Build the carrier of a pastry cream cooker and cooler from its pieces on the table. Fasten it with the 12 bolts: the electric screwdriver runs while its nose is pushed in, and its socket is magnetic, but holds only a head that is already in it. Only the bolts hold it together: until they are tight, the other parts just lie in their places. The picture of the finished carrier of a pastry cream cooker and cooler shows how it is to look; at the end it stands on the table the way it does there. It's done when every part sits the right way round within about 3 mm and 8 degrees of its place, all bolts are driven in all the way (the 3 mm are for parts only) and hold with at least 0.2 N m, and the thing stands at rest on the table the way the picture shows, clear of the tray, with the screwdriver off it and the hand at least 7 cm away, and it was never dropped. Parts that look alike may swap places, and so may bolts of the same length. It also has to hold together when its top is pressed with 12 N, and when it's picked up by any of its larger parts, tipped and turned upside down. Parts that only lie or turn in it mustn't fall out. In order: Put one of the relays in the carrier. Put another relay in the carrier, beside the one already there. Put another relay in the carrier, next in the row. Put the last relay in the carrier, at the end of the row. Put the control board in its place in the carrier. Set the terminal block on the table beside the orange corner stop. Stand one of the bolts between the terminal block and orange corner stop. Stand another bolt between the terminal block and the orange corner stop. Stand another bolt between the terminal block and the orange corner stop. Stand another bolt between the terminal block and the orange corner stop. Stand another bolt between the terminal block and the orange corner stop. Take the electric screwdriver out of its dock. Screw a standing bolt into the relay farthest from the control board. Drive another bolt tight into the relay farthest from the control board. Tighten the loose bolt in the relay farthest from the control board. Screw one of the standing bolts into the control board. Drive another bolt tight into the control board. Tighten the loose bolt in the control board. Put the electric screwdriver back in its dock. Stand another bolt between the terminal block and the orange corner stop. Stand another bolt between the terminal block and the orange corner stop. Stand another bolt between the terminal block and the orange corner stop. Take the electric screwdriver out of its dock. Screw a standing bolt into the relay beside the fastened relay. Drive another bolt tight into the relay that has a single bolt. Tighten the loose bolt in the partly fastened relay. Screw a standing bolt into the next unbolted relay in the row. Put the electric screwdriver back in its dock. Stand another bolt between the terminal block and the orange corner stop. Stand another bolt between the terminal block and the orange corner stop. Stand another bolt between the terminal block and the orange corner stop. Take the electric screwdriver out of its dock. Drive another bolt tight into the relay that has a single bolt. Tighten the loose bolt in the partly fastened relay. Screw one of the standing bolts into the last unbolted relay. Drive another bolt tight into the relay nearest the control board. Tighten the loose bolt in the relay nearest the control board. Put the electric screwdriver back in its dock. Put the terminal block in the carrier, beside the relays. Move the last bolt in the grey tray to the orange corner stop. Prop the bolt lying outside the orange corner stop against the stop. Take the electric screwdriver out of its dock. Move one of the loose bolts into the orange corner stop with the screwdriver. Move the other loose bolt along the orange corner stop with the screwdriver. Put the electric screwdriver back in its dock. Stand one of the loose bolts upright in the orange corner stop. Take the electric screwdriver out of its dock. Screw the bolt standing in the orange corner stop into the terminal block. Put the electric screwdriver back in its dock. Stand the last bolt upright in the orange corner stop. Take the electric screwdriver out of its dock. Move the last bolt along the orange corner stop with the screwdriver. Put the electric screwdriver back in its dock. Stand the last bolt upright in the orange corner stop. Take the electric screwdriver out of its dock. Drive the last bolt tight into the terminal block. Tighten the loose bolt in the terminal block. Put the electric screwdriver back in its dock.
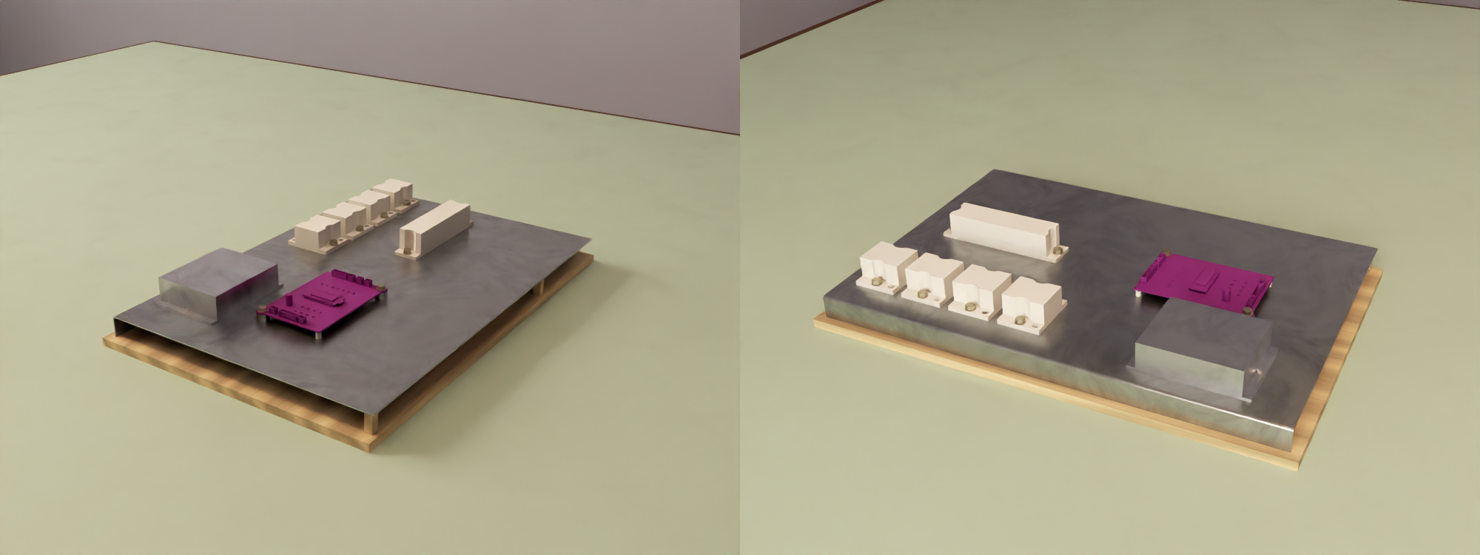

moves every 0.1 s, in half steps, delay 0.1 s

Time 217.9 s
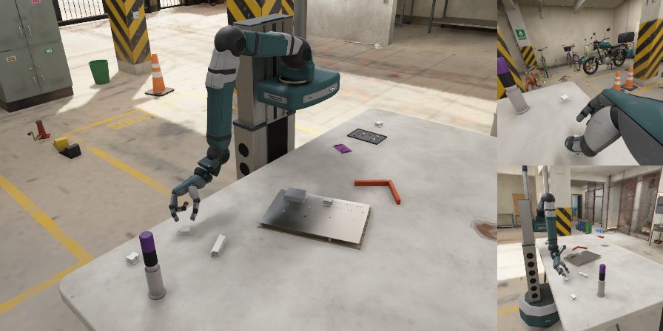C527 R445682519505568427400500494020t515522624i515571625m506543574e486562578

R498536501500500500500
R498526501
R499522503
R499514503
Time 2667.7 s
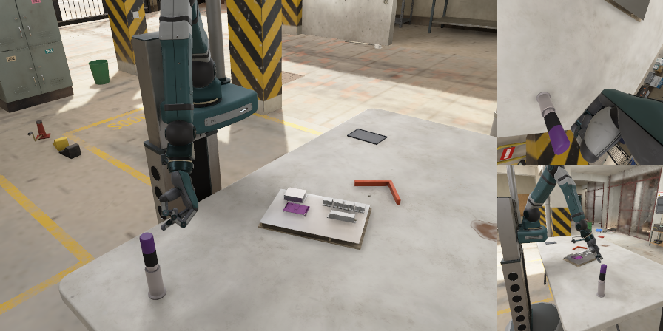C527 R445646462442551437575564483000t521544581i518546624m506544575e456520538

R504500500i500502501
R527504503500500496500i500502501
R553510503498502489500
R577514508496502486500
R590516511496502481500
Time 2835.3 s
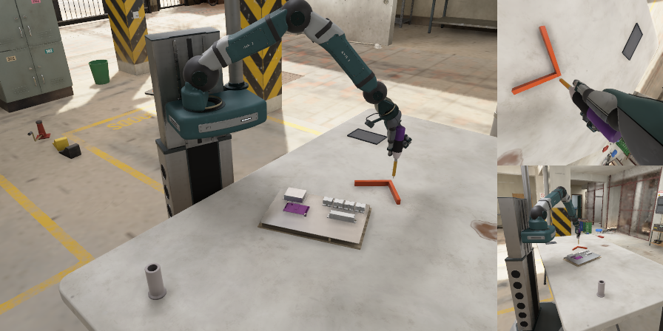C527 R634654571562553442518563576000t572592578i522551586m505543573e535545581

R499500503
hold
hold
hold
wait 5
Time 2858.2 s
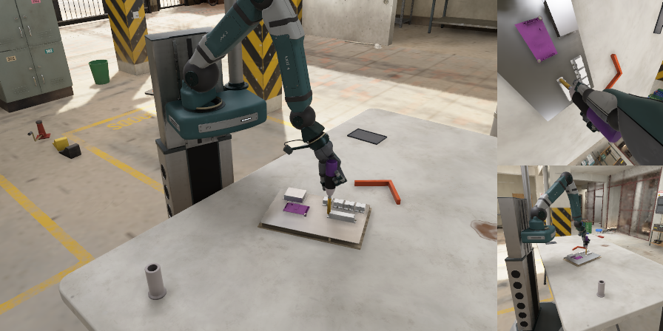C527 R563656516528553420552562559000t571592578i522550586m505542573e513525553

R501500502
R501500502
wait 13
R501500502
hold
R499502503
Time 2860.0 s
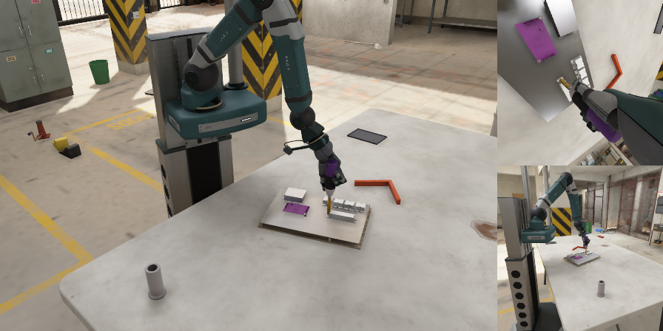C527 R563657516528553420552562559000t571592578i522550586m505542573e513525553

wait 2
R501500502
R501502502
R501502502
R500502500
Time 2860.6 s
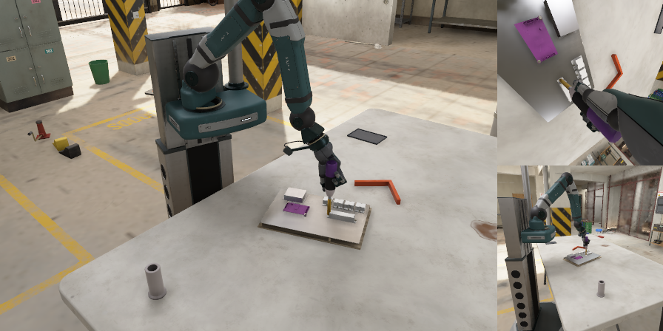C527 R563657516528553420552562559000t571592578i522550586m505542573e513525553

R500504500
R500504500
hold
hold
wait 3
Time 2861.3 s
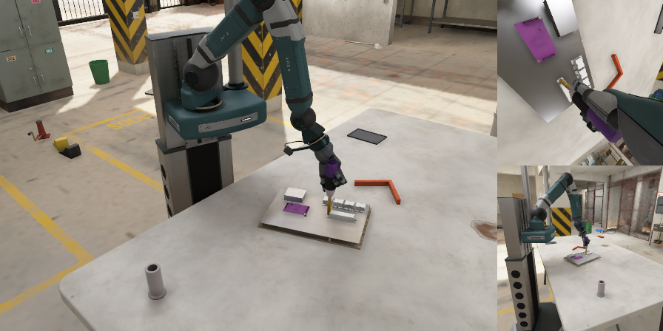C527 R563658516528553420552562559000t571592578i522550585m505542573e514525553

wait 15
R497504499
R497506499
R499508498
R499510498
hold
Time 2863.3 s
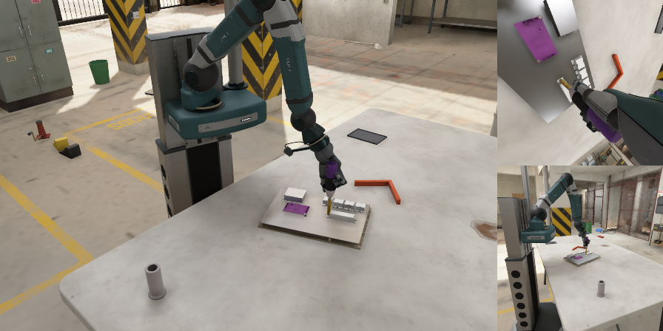C527 R564658516528553420551562559000t571592578i522550585m505542573e514526553

R497508497
hold
Rm500501493
hold
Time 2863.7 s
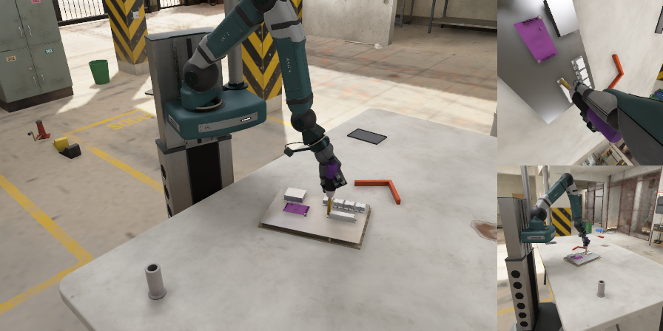C527 R564659516528553420551562559000t571592578i522550585m505542573e514526552

R497506497
hold
hold
hold
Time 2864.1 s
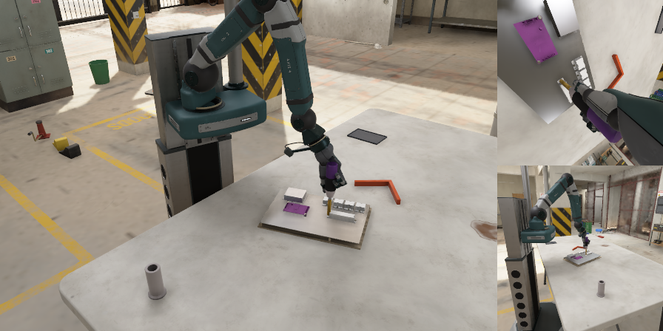C527 R564659516528553420551562559000t571592579i522550585m505542573e514526552

hold
hold
hold
hold
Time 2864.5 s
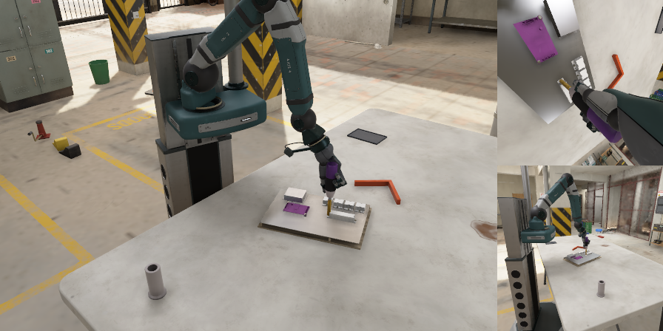C527 R564659516528553420551562559000t571592579i522550585m505542573e514526552

R497506497
hold
R497506497
hold
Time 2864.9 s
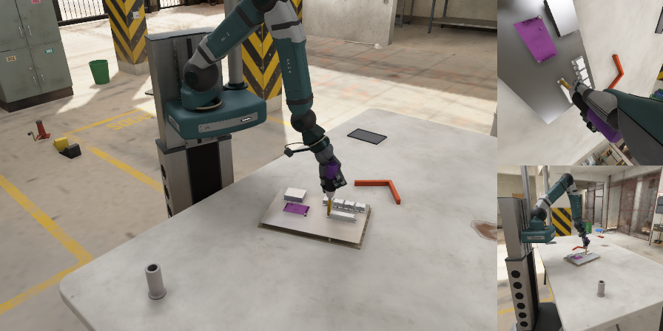C527 R563659516528553420551562559000t571592579i522550585m505542573e515526552

R497506497
hold
R499506496
hold
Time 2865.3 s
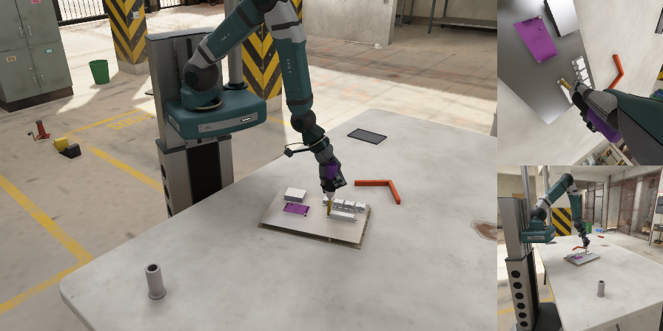C527 R564659516528553420551562559000t571592579i522550585m505542573e515527552

hold
hold
hold
hold
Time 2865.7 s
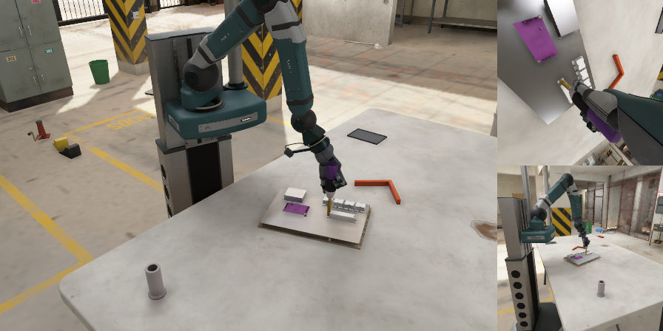C527 R564659516528553420551562559000t571592579i522550585m505542573e515527552

hold
hold
hold
hold
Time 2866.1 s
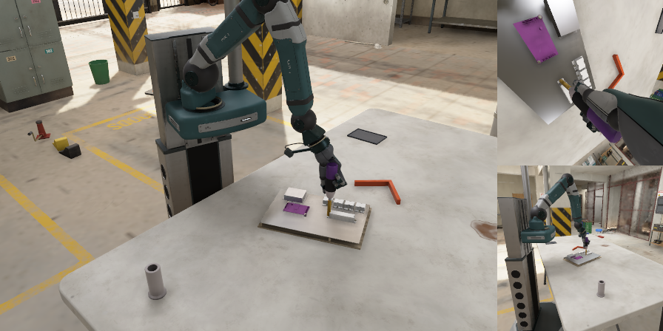C527 R564659516528553420551562559000t572592579i522550585m505542573e515527552

R496506495
Ri500498494
hold
hold
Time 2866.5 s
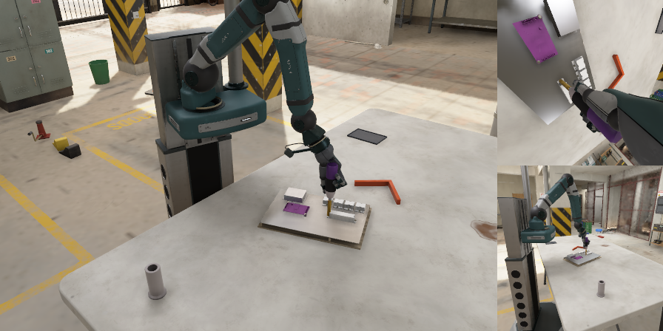C527 R564659516528553420551562559000t571592579i522549585m505542572e515527552

hold
hold
hold
hold
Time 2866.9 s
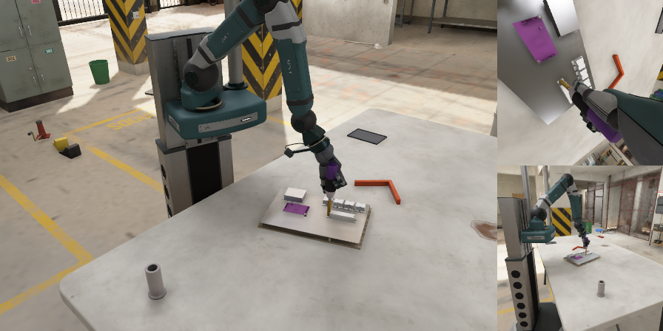C527 R564659516528553420551562559000t571592579i522549585m505542572e515527552

hold
hold
hold
hold
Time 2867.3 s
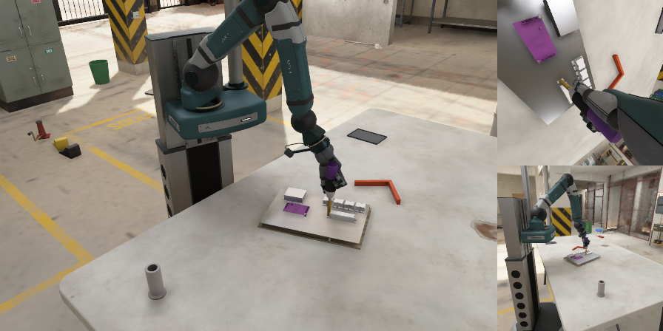C527 R564659516528553420551562559000t571592579i522549585m505542572e515527552

hold
hold
hold
hold
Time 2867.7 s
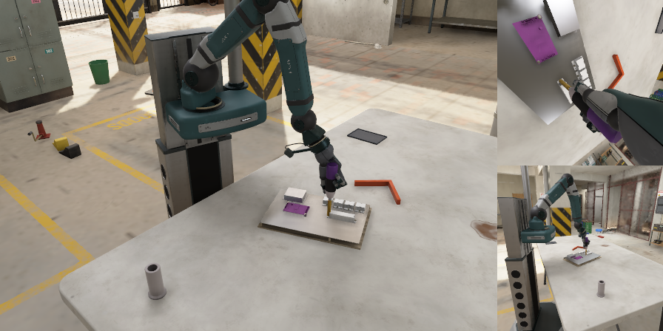C527 R564659516528553420551562559000t571592579i522549585m505542572e515527552

hold
R497504497
R498498501
R500492504500498500500
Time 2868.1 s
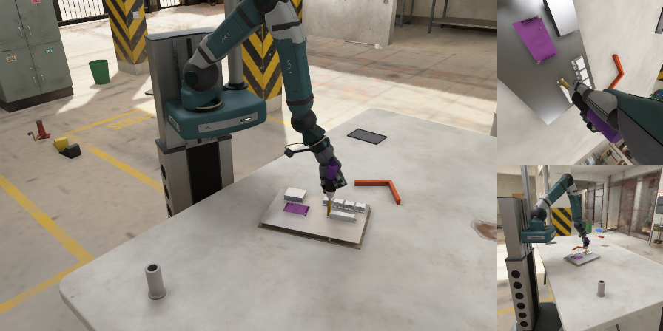C527 R564659516528553420551562559000t571592579i522549585m505542572e515527552

R498488505i500498494
R497482503
R498472505
R500470504
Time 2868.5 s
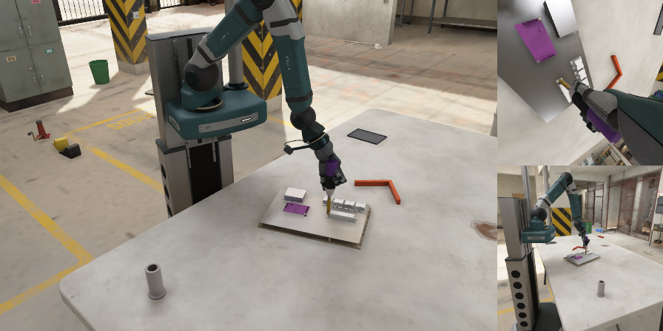C527 R563656517529553420551562559000t571592578i522549585m505542573e513525553

R501478502
R500484500
R498490501
hold
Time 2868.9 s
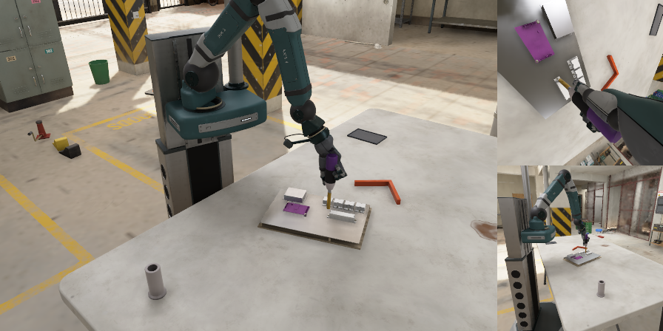C527 R563652517529553420551562559000t571592578i522549585m505542573e509521555

R501498502
hold
R501498502
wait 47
R506498500
R523500492
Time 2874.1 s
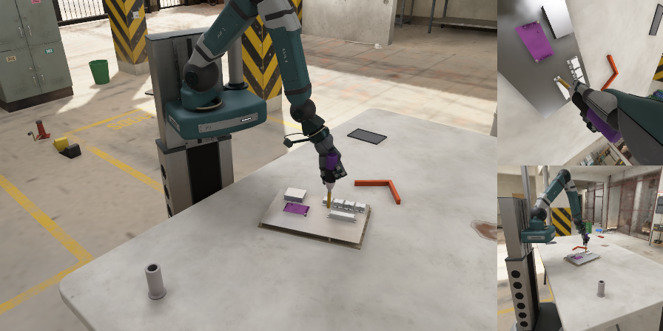C527 R563651517529553420551562559000t571592578i522549585m505542573e509521556

R542500482501500497500
R561500473
R567500469502502499500
R562498473502502499500
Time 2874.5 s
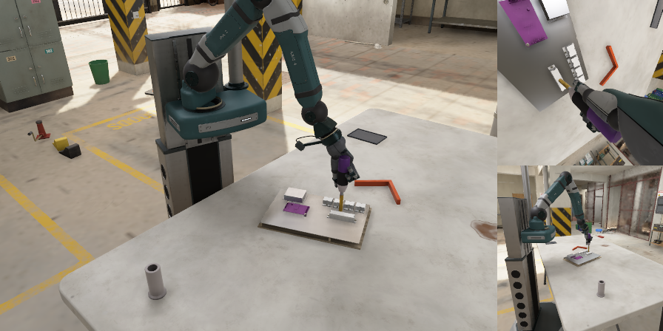C527 R574652512529553420552562559000t571592578i522549585m505542573e512524554

R550500479
R529510492502500499500
R513514500
R503510503
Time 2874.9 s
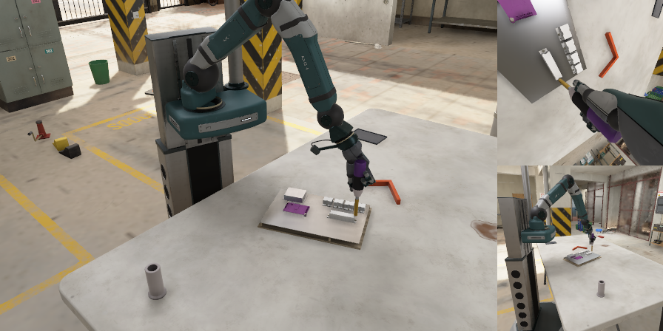C527 R583654507528553420553561559000t571592578i522549585m505542573e517529552

R501502504
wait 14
R501498502
hold
R503498503
hold
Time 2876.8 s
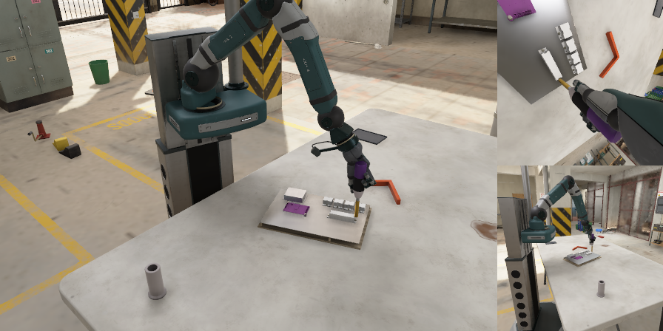C527 R583654508528553420553561559000t571592578i522549585m505542573e517530552

R501498502
hold
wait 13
R499502503
R500504504
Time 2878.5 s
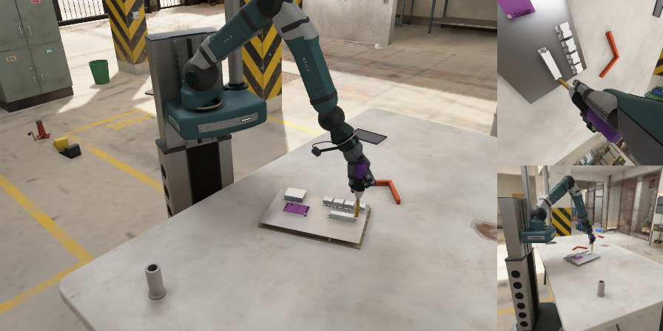C527 R583654508528553420553561559000t571592578i522549585m505542573e518530552

R501506504
R501508504
R501508502
R499506503
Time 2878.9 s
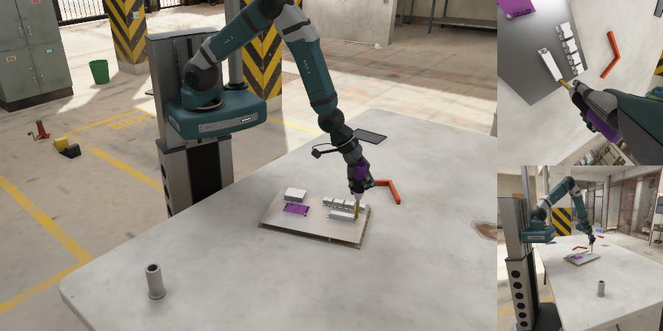C527 R583656508528553420553561559000t571592578i522549585m505542573e518531551

hold
R500500504
R500500504
hold
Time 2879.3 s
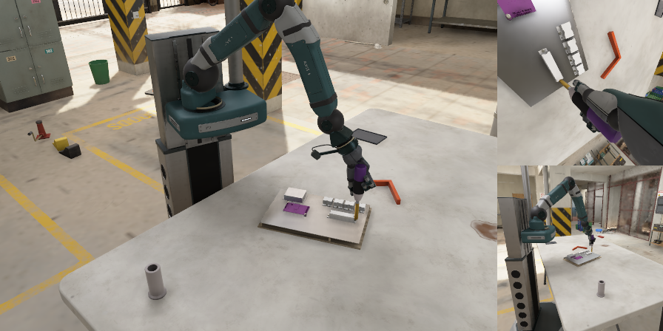C527 R583657508529553420553561559000t571592578i522549585m505542573e519531551

R499502503
R501502502
R500502500
R500504500
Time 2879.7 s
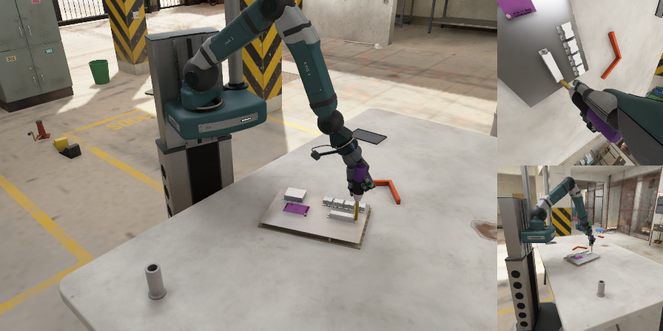C527 R583657508528553420553561559000t571592578i522549585m505542573e519532551

R499506498
R501508497
R499510498
R497510499
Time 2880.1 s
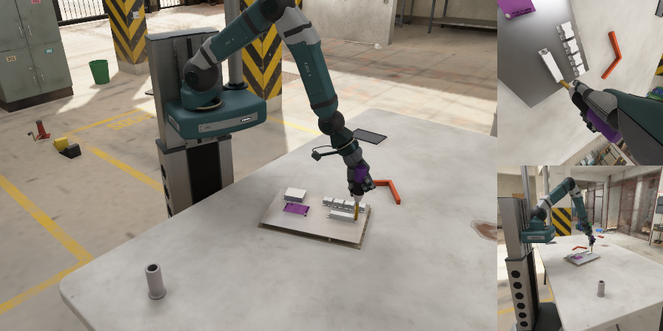C527 R583658508528554420553561560000t571592578i522549585m505542572e519532551

R497510499
R497508499i500498494
hold
Ri500498494
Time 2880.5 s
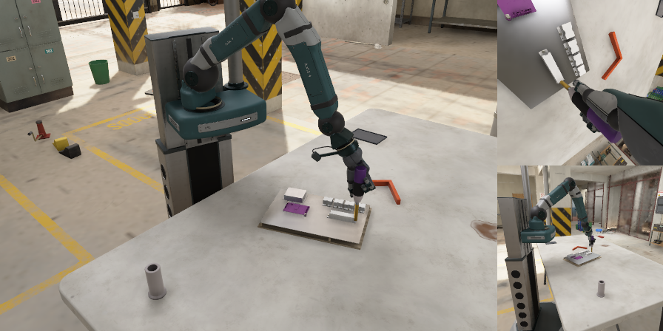C527 R583659508528554420552561560000t572592579i522549585m505542572e520533551

hold
hold
hold
hold
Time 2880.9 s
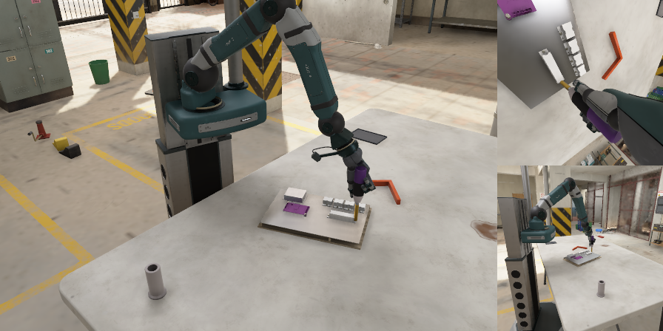C527 R583659508528554420552561560000t572592579i522549585m505542572e520533551

hold
hold
hold
hold
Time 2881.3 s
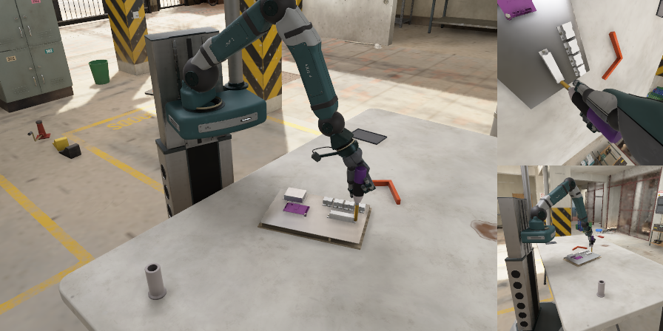C527 R583659508528554420552561560000t572592579i522549585m505542572e520533551

hold
hold
hold
hold
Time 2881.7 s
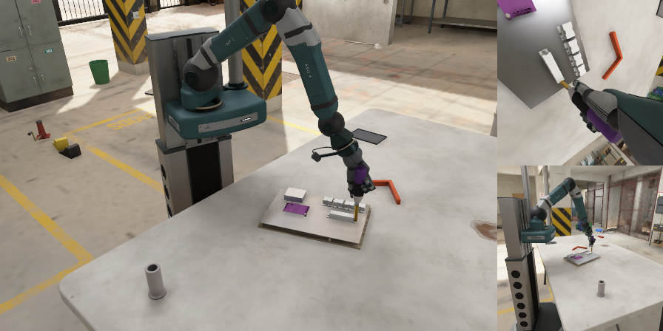C527 R583659508528554420552561560000t572592579i522549585m505542573e520533551

hold
hold
hold
R496508500
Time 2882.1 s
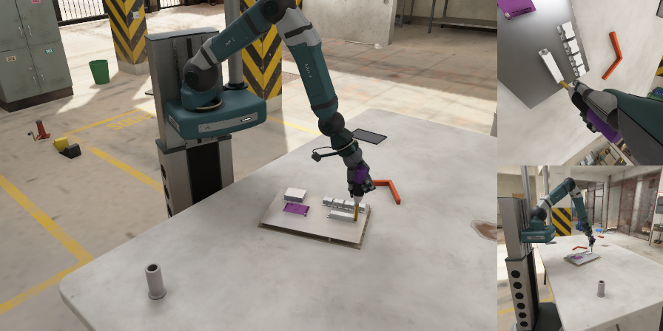C527 R583659508529553420552561560000t572592579i522549585m504542573e520533551

R495508498
Ri500498494
R496506495m501501493
hold
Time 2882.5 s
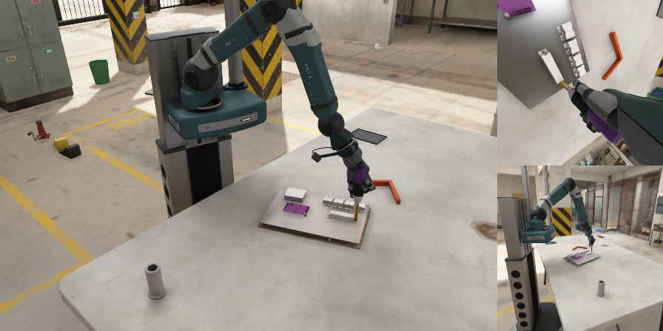C527 R583659509529553420552561560000t572592579i522548585m504541572e520533551

hold
R497508497
hold
hold
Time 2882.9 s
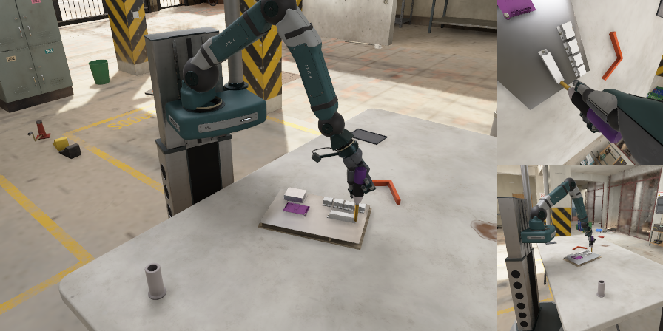C527 R583660508528554421553561560000t571592578i522548585m505541572e520533551

Ri500498494
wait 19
R497502499
R498496501
R497488503
R499482503
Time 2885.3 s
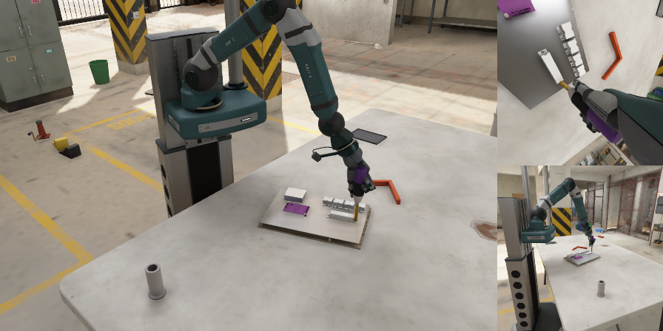C527 R583659509528554421552561560000t571592578i522548585m505541572e520533551

R501476502
R499474503
R501476502
R503480503
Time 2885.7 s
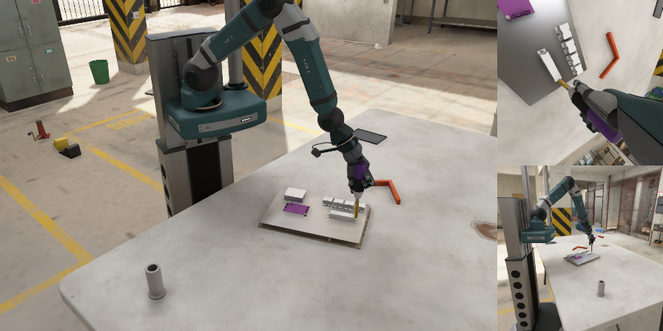C527 R583654509529553420553561559000t571593578i522548585m505541573e517529552

R503484503
R503490501500500500500
hold
R501498502
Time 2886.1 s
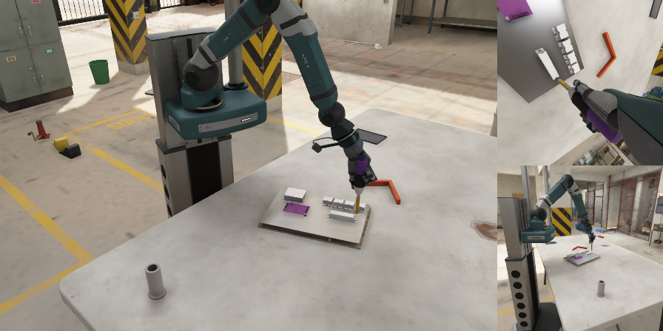C527 R584651509529553420553561560000t571593578i522548585m505541573e516528553

hold
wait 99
E494499
E476496
E449490
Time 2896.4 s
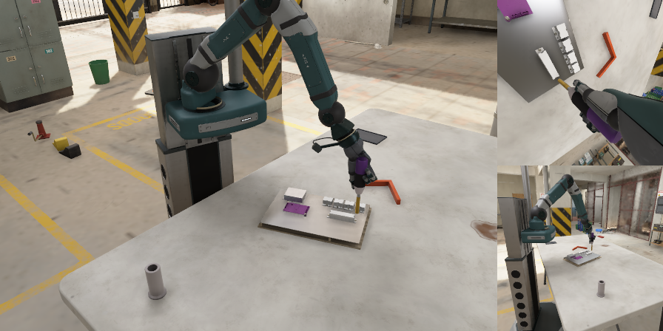C527 R584651509529553420553561560000t571593578i522548585m505541573e516528553

E418484
E389478
E366474
E349471
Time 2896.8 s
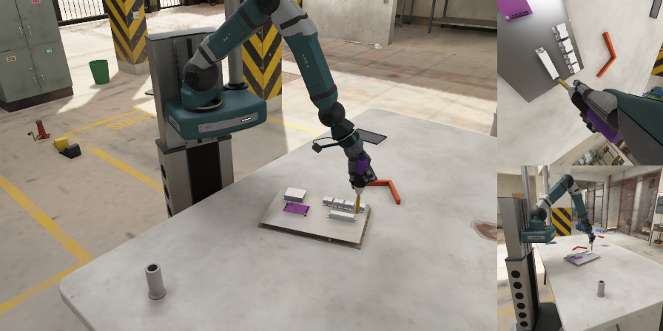C527 R584651509529553420553561560000t571593578i522548585m505541573e516528553

E340469
E340469
E349471
E365474
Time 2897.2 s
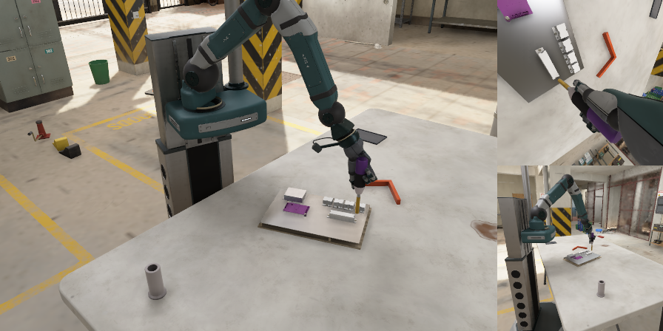C527 R584651509529553420553561560000t571593578i522548585m505541573e516528553

E388478
E417484
E450490
hold
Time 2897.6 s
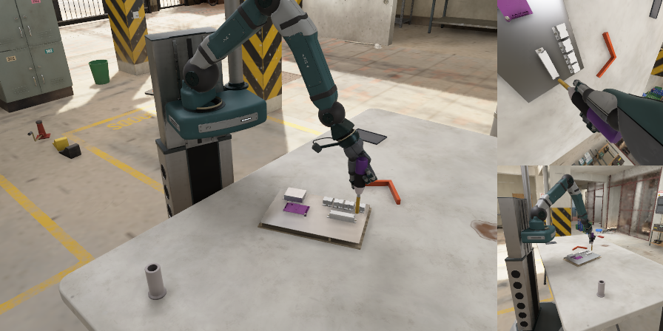C527 R584651509529553420553561560000t571593578i522548585m505541573e516528553

hold
hold
hold
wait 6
R492496490500502500500
